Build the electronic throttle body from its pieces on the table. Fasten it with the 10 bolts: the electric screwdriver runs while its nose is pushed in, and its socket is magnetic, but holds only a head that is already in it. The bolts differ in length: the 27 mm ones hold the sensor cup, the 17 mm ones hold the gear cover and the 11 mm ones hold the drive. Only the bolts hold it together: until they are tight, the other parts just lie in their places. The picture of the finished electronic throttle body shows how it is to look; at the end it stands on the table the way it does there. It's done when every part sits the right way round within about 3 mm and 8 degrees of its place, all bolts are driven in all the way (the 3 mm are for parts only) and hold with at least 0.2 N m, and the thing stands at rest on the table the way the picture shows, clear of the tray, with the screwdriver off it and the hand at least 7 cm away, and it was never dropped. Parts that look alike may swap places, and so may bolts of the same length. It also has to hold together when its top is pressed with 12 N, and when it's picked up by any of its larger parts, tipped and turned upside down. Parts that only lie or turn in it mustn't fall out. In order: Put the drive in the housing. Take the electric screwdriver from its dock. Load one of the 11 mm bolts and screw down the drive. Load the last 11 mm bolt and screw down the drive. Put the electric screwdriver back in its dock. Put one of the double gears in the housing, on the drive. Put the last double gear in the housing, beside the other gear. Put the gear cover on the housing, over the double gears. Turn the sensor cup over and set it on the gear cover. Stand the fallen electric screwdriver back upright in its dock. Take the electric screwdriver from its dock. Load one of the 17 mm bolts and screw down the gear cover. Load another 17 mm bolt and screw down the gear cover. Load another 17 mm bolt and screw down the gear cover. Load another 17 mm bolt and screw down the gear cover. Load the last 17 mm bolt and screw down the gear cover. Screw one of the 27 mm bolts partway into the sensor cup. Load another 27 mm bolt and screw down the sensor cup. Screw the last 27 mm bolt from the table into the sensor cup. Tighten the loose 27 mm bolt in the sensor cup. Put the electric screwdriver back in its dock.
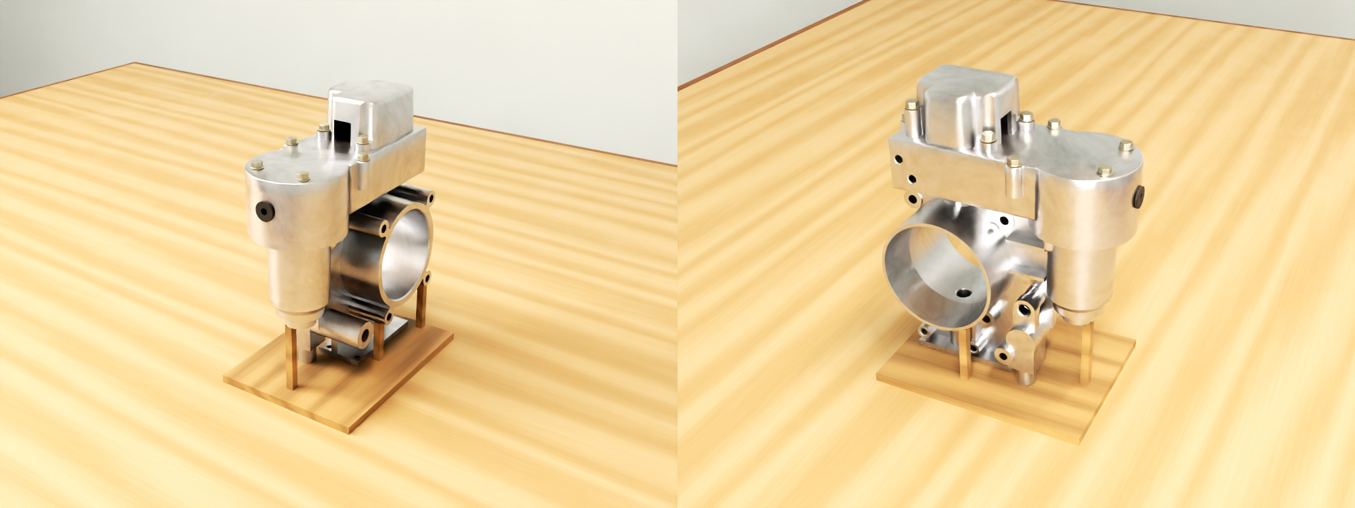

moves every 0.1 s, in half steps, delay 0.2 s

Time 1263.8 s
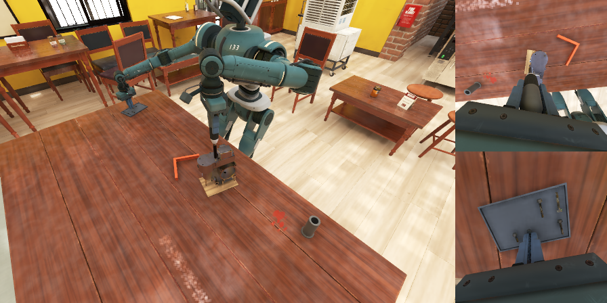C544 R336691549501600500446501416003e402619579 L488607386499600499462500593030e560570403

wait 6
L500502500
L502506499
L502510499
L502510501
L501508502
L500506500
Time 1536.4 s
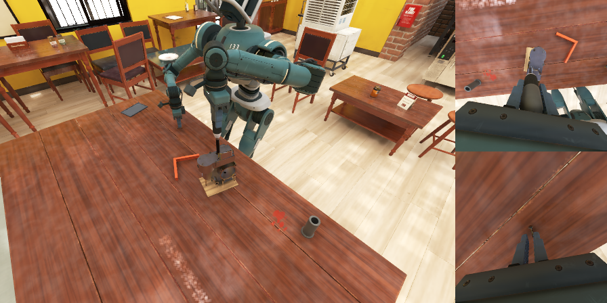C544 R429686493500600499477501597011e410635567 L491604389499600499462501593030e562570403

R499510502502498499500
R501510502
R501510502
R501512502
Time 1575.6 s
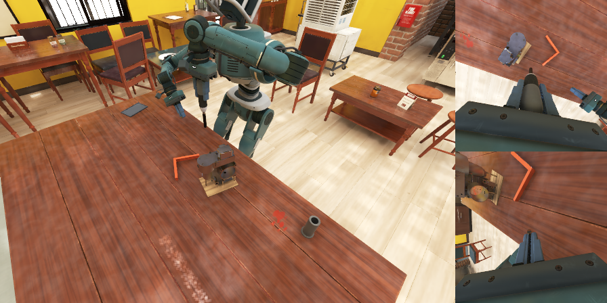C544 R441659478543575450419557516003e408628579 L475594418499600499420500560030e548563403

R526444467431462508500 L453484593499452498500
R521442467430466510500 L451484594500452500500
R521442467429472513500 L451488594500452500500e433456541
R521444471431478514500 L452490590500452500500
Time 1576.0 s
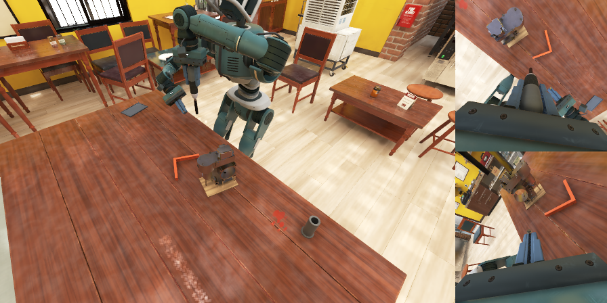C544 R446647471557549434419547465003e411630581 L465591438500600498404501528030e534555408

R518446476435482513500 L454488583500454500500
R513454481447486512500 L460488570498460501500
R512464484461492510500 L469492557498468501500
R507476489475496506500 L479494542500478500500
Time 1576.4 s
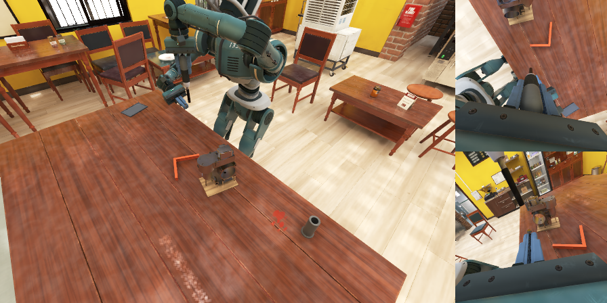C544 R450635465565520426424515437003e417638579 L455589457501600498400501494030e519546417

R505482494486496502500 L487494527500486500500
R502492499494498502500 L493496512
hold
R500500500
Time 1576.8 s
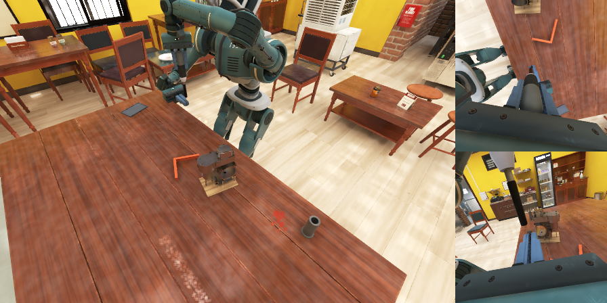C544 R451630463567511426426501433003e420643576 L450588465502600497402501479030e512542424

hold
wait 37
R501498502
R501494504
R502490506
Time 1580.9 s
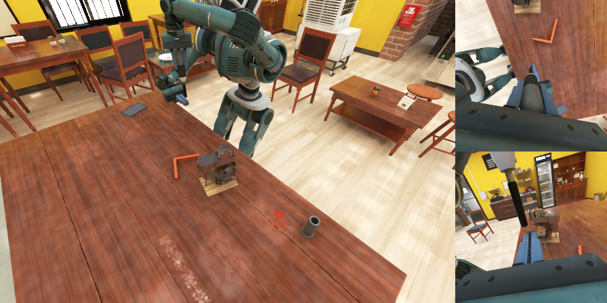C544 R451630463566511426426500433003e420643576 L450588465501600497402501479030e512542424

R502490506
R499490504
R499490502
R501492502
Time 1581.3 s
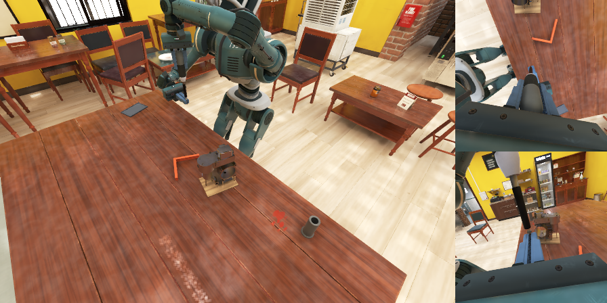C544 R452628464566511426426500433003e420642577 L450588465501600497402501479030e512542424

R502494499
R501494498
R502496499
R503496503
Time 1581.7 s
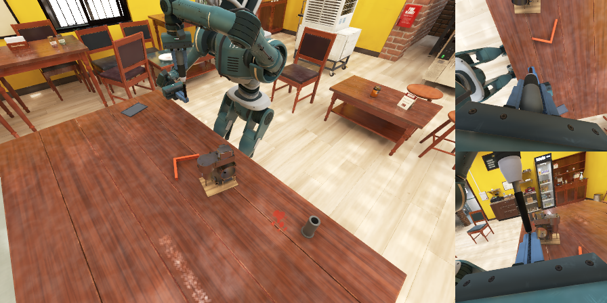C544 R452626464566511426426500433003e419641577 L450588464501600497402501479030e512542424

R501498504 L501500502502500501500
R497498503
R496496499
R497496497 L500500500500504500500
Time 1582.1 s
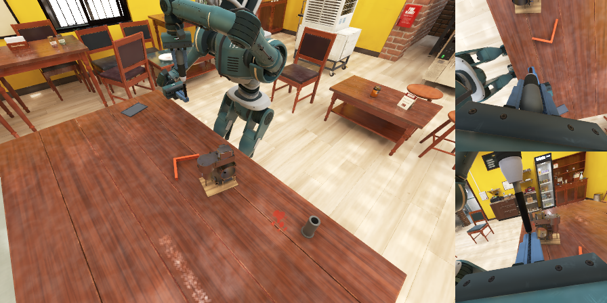C544 R452626465566511426426500433003e419641577 L451587465502600498402501479030e512542425

R501496496 L500500500500516500500
R503498497 L501502502500534500500
L501502502502554499500
R501500502 L501498502502570499500
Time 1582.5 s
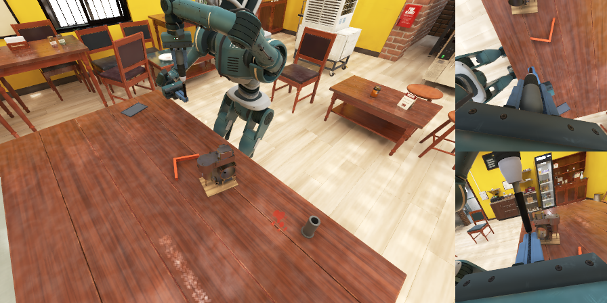C544 R451625464567511426426500433003e418641577 L450587464501600497401500487030e512542424

L499498502502582499500
L500500500502590499500
L500500500500592500500
L500500500500592500500
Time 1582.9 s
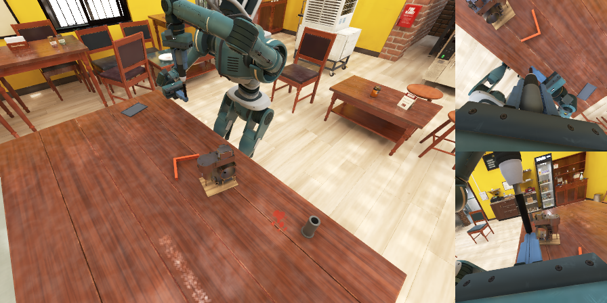C544 R452625464566511426426500433000e418641577 L450587465500600497409501540030e510546422

R500498500 L501500502500586500500
L501500502500572500500
L500498500499542498500
hold
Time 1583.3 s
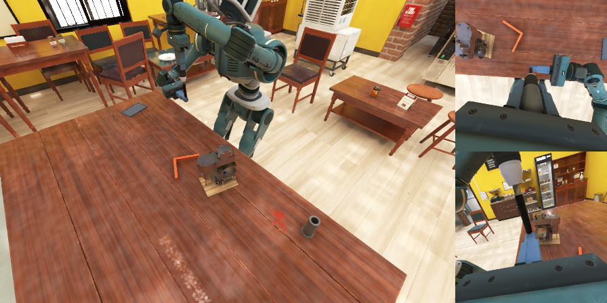C544 R451625464567511426426500433000e418641577 L450588465498600498452501588030e508552420

hold
hold
Le495512497
hold
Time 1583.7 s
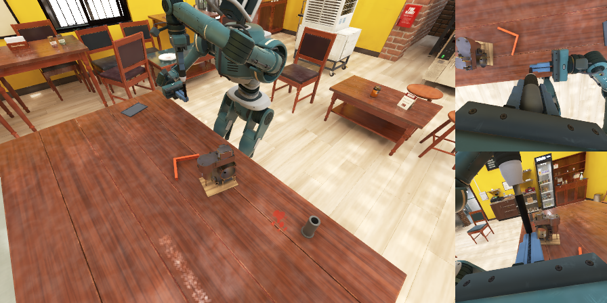C544 R452625464566511426426500433003e418641577 L450588465498600498463501593030e508553420

hold
hold
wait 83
R500500500500500500514
R500500500500500500504
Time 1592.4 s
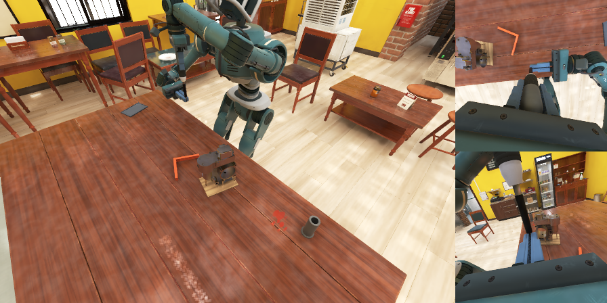C544 R452625464566511426426500433003e418641577 L450588465498600498462501593030e507554420

R500500500500500500505
hold
R500500500500500500504
hold
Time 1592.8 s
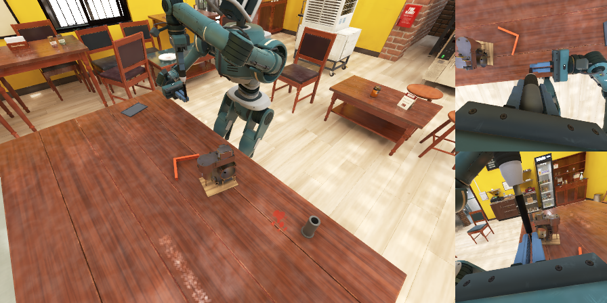C544 R451625464566511426426500433007e418641577 L450588465498600498462501593030e507554420

R501500502
R497500505
R493498511
R484498517 L505498494
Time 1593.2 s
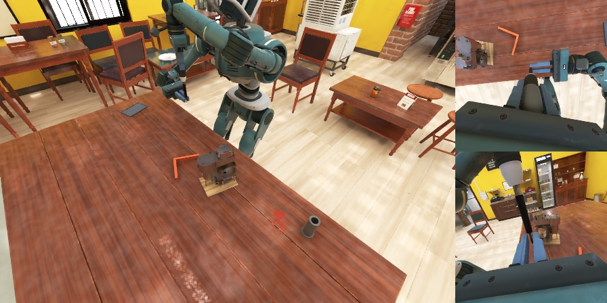C544 R451625464566511426426500433010e418641577 L450588465498600498462501593030e507554420

R475496522501500502500 L510498484e521492492
R461496530506500507500 L517500468e542480486
R451498540514500511500 L525500451e556476479
R438500544520500519500 L535500435
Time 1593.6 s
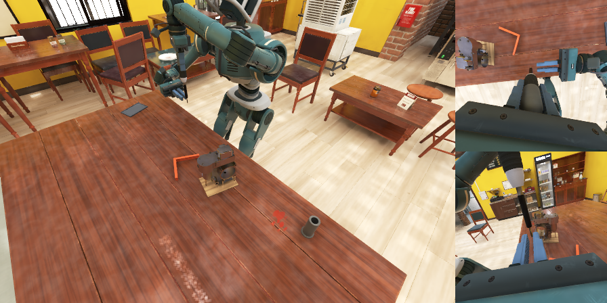C544 R447625468566512426426500433010e418640580 L452588463498600498462501593030e509554419

R428500545526500526500 L543502420e568508463
R420504547534500531500 L547502413
R414504549540500536500 L550500410
R409506552542500537500 L551502412500500500500e580510476
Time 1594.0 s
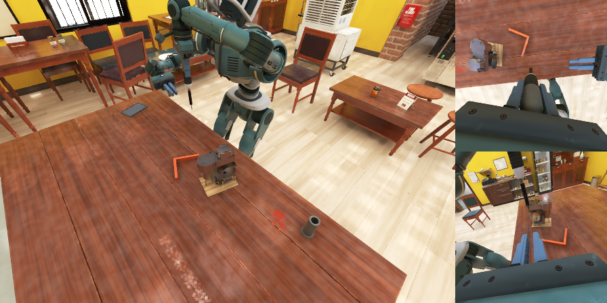C544 R433625478563534430425500433010e412629587 L460589448498600498462501593030e521552413

R406506555545500539500 L548504410
R405506558545500539500 L548502410e570514483
R402504556543500539500 L548504410
R401504559543498539500 L548504410500500500500
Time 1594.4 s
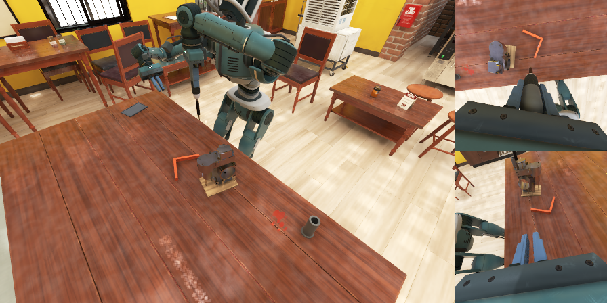C544 R414626490548570447425500433010e404615588 L470589429498600498462501593030e538556407

R403502560545498539500 L548504410
R408500555543500539500e482460476 L545510420
R412498549541500538500e484450482 L542518431
R425498543534500531500e488450489 L533528449
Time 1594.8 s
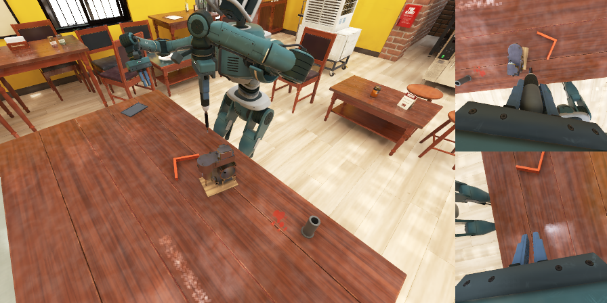C544 R392626502525593473425501433010e400606584 L481591409498600499462500593030e551561404

R440498537528500525500e492460494 L523536464
R458500527520498517500 L511538480
R472498517512498511500e498482499 L505534490
R486498508 L501524498
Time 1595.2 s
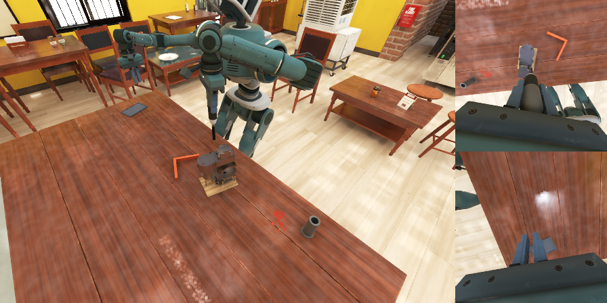C544 R378626511504600496425501434010e397596581 L487598399498600499462501593030e559566403

L500516500
R500502500 L501508502
hold
hold
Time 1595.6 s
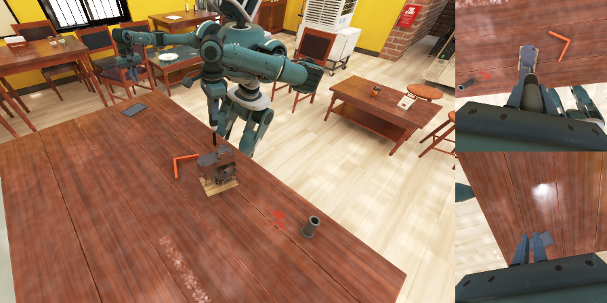C544 R375625513501600500426500433010e397593581 L487603398498600498462501593030e560569402

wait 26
L502500501
L505504503501500502500
L507508502
L507512504499500502500
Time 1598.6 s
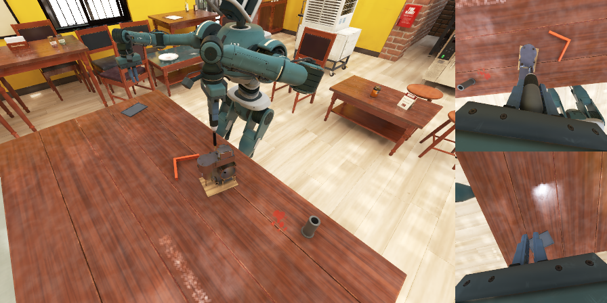C544 R375626513501600499426500433010e397594581 L487603399498600499462501593030e561569402

L506512505
L504508501
L502504499
L500506500
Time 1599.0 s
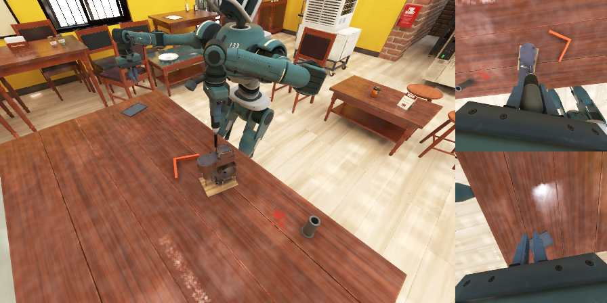C544 R375626513501600499426500433010e397594581 L489606399496600498462500593030e563571403

hold
hold
hold
hold
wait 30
